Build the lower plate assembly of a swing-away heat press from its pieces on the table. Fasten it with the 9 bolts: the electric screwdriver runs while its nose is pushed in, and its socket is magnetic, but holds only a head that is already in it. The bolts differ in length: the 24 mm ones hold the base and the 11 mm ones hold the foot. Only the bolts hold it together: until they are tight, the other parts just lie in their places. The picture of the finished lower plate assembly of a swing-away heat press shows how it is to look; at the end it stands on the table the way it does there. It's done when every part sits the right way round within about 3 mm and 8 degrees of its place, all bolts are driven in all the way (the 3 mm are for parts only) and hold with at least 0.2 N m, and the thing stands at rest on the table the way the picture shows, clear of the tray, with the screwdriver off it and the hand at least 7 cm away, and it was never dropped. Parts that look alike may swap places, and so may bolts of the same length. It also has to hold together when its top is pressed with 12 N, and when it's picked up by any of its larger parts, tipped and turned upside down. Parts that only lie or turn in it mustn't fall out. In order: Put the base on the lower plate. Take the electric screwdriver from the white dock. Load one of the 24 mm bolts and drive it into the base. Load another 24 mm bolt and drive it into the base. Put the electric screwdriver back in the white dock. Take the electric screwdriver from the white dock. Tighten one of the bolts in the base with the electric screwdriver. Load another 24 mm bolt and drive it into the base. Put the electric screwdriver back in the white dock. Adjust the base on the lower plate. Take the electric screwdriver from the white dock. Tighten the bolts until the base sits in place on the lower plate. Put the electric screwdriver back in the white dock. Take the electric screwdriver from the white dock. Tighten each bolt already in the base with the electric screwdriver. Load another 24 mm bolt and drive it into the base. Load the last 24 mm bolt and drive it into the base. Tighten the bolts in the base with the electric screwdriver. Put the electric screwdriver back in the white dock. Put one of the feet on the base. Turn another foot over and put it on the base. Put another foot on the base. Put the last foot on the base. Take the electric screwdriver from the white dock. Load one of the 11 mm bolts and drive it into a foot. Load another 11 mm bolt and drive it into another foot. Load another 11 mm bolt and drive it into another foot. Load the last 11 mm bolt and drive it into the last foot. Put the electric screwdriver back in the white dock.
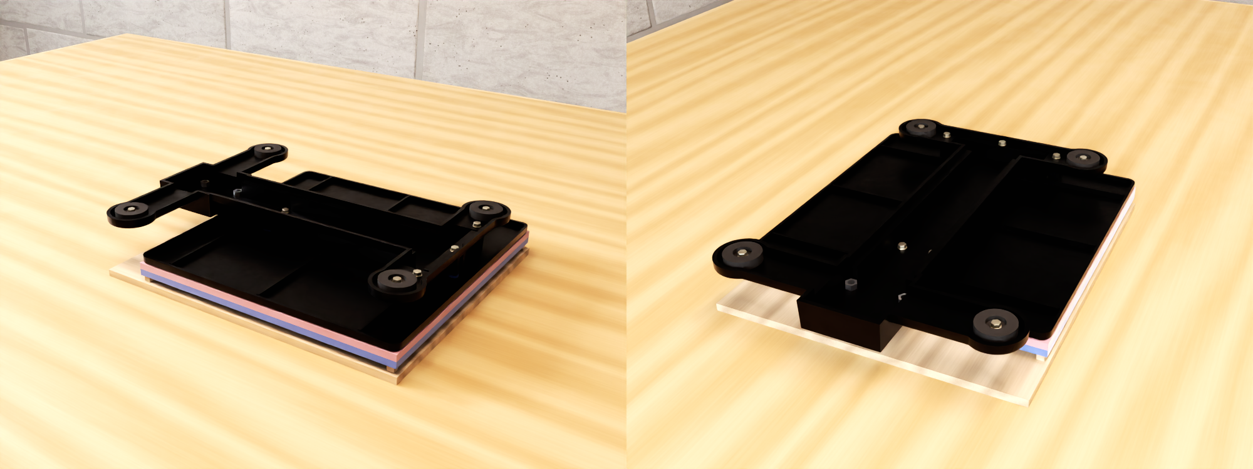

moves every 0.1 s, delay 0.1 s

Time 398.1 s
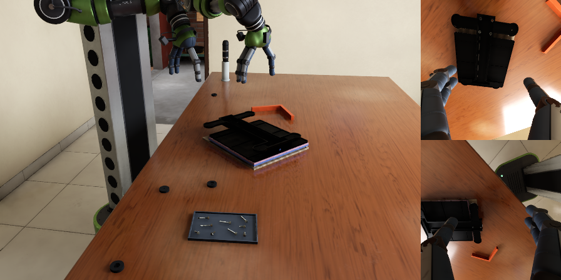C525 R476572537500600500437500577120t500431645i512568647m488568647e380518532 L536571531502600495578502562117t500568645i512433646m488433647e487518602

L531496563497490499500t500499500i500501500m500502500
L532496565498489499500m500501500
L532497566499488500500t500499500i500501500m500501500
R499500501 L532497566500487500500t500499500
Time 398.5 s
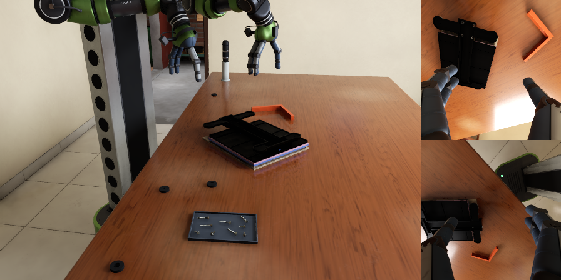C525 R476572537500600500437500577120t500431645i512568647m488568647e380518532 L546570550503600492571504570115t500567645i512435646m488435647e484521614

L531497566500487500500t500499500i500501500m500501500
L531496565501486500500t500499500i500501500
L531497565501486500500t500498500i500502500m500501500
L532497565501485500500t500499500i500501500m500501500
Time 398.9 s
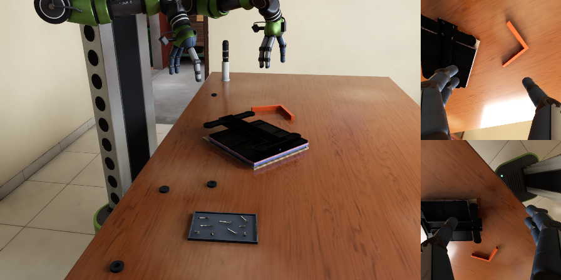C525 R476572537500600500437500577120t500431645i512568647m488568647e380518532 L556569570503600492560504580112t500565645i512436646m488436647e483522621

L533497565501485500500t500498500i500501500m500501500
L533497565502485501500t500499500m500501500
L532497565502484501500t500499500i500501500
L532496565502484501500i500501500m500501500
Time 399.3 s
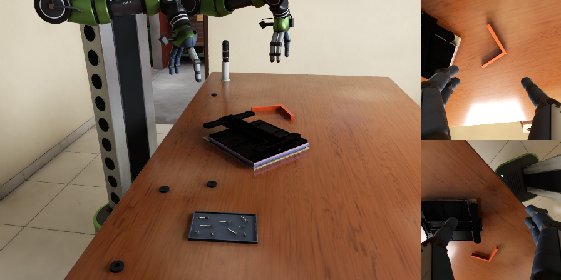C525 R476572538500600500437500577120t500431645i512568647m488568647e380518532 L566569590503600494546504589109t500563645i512437646m488437647e483522624

L532496565502484501500t500499500
L532496564502485501500i500501500m500501500
L530496564501485502500t500499500i500501500
L525496564501486502500t500495501i500504501m500504501
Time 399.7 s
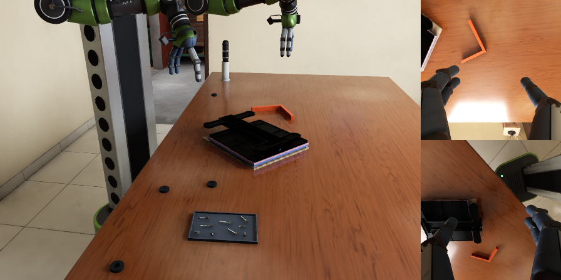C525 R476572538500600500437500577120t500431645i512568647m488568647e380518532 L576568610502600495531504595107t500562645i512438646m488438647e488522624

L518496563501487501500t500491501i500507501m500507501
L506496562501488501500t500486501i500511501m500511501
L494495560501489500500t500502499i500500499m500500499
L479494559501489499500t500506499
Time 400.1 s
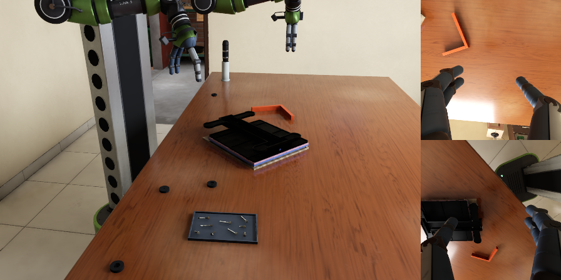C525 R476572538500600500437500577120t500431645i512568647m488568647e380518532 L580567629501600495517504598089t500552646i512446647m488446647e491521627

L468494558501490499500t500507499i500496499m500496499
L460494557501489499500i500498500
L457493557501489499500i500500501
L456493556502488500500i500501500
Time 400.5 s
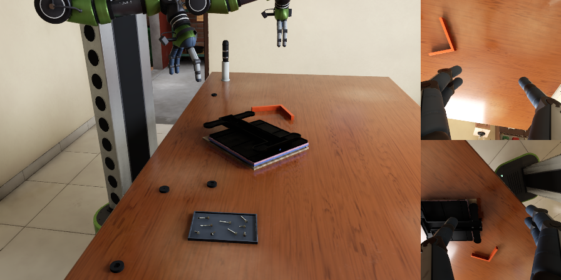C525 R476572538500600500437500577120t500431645i512568647m488568647e380518532 L569565647503600496506504600100t500559645i512442647m488442647e482523630

L456492556502487500500t500498500m500501500
L456493556501486501500t500494501i500504501m500504501
L456493557501485501500t500490501i500507501m500508501
L456494557501485501500t500500499i500501500m500501500
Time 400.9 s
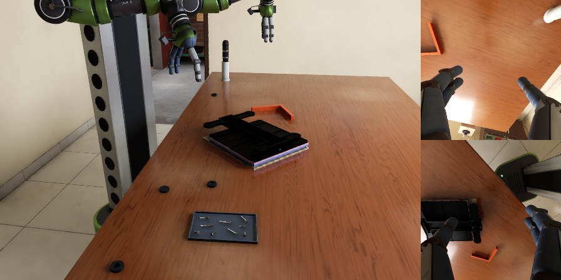C525 R476572538500600500437500577120t500431645i512568647m488568647e380518532 L556563665503600497492503600092t500554646i512445647m488445647e474523629

L456493557501484501500t500502499m500499499
L456494557501483501500
L456494557502482502500t500501500i500500499m500500499
L455494557502482502500m500501500
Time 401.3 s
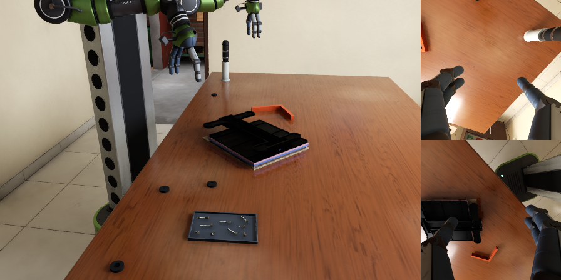C525 R476572538500600500437500577120t500431645i512568647m488568647e380518532 L543561682503600498474503597094t500556645i512445647m488445646e471523627

L455494557502482502500t500499500i500501500
L455493557501483502500
L457494556501483502500i500501500m500501500
L459497552501485502500
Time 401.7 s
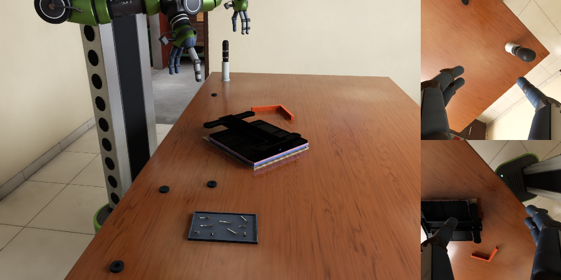C525 R476572538500600500437500577120t500431645i512568647m488568647e380518532 L529559700502600499457502590092t500555645i512446647m488446646e474523628

L464502546501486502500
L471508537501489501500
L479513528501492501500
L487516518
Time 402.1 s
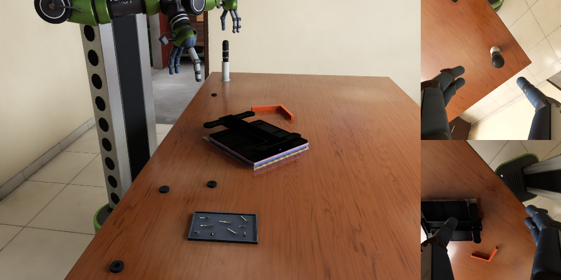C525 R476572538500600500437500577120t500431645i512568647m488568647e380518532 L519561712501600499445501584091t500555645i512447646m488446646e477523632

L492517509
L496514504
L498510501
L499506500
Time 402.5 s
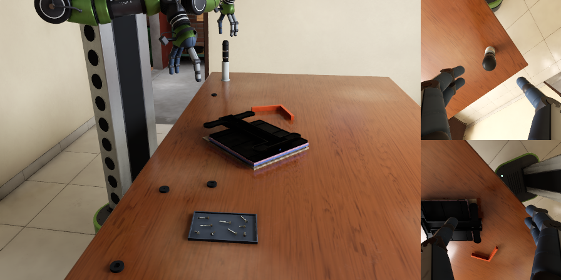C525 R476572538500600500437500577120t500431645i512568647m488568647e380518532 L517566715500600500444500583091t500555645i512447646m488446646e477523632

hold
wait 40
L499500499
L499501498
L498504497500499500500t500499500m500501500
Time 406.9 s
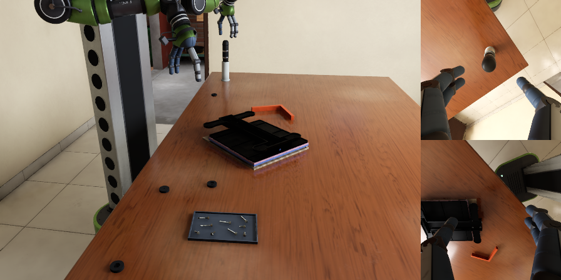C525 R476572538500600500437500577120t500431645i512568647m488568647e380518532 L517567715500600500444500583091t500555645i512447646m488446646e476523632

L497508495
L496513493t500497500i500502500m500502500
L495519493t500493501i500506501m500505501
L496525494t500485500i500512500m500512500
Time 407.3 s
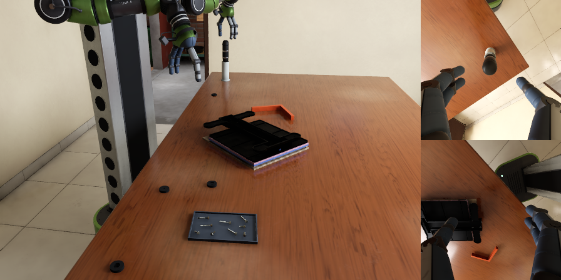C525 R476572538500600500437500577120t500431645i512568647m488568647e380518532 L517569713500600500443500582088t500553645i512448646m488448646e475523630

L496530496t500474497i500521499m500521499
L498534498t500474496i500521498m500522498
L498538499t500506500i500497500m500498500
L499538499t500513502i500492501m500492501
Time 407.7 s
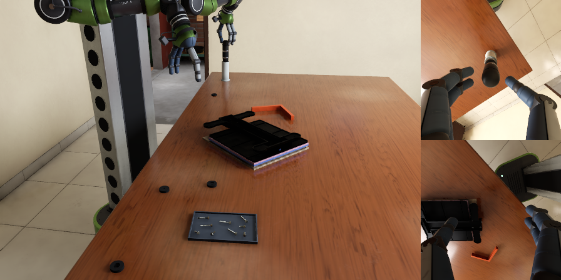C525 R476572538500600500437500577120t500431645i512568647m488568647e380518532 L516577712500600500443500582047t500530643i512466646m488466646e474523629

L499536499
L500530500t500504500i500498500m500498500
L500522500
L500514500
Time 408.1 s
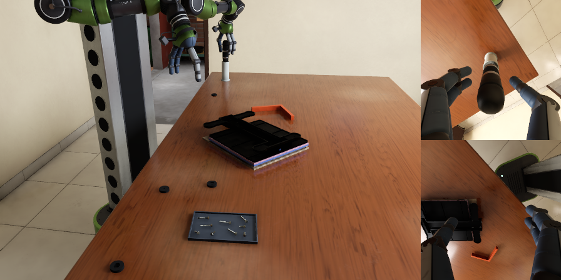C525 R476572538500600500437500577120t500431645i512568647m488568647e380518532 L516590712500600500443500582066t500542645i512459647m488459647e475523630

L499508499
hold
hold
L499500500
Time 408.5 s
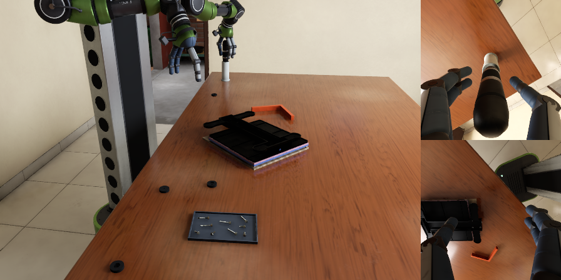C525 R476572538500600500437500577120t500431645i512568647m488568647e380518532 L516593712500600500443500582066t500542645i512459647m488459647e475523630

hold
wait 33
L499501500
L499503500
L499505500
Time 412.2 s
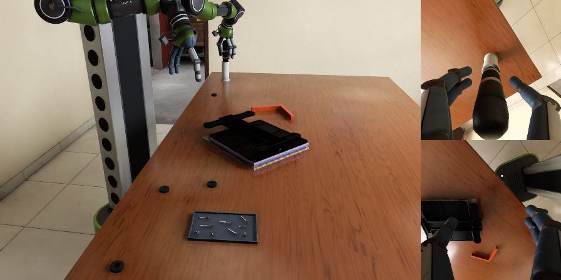C525 R476572538500600500437500577120t500431645i512568647m488568647e380518532 L516593712500600500443500582066t500542645i512459647m488459647e475523630

L499506500
L499506500
L499505499
L499504499
